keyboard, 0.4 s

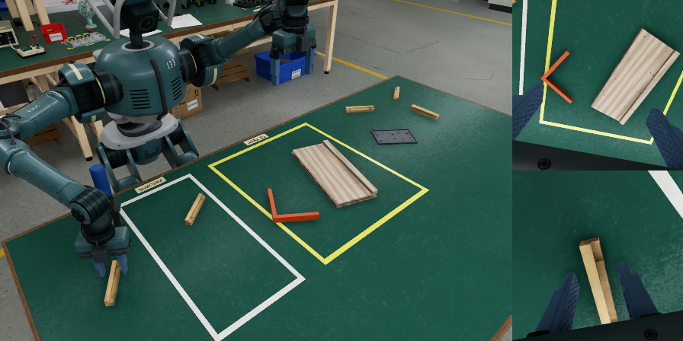R -354 749 602, 0 100 0, 99 0 14, 42. L 94 414 986, 0 100 0, 78 0 62, 110. Base. Camera 1535, -1 60 80, 100 1 0

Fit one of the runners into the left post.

R> d1 f10
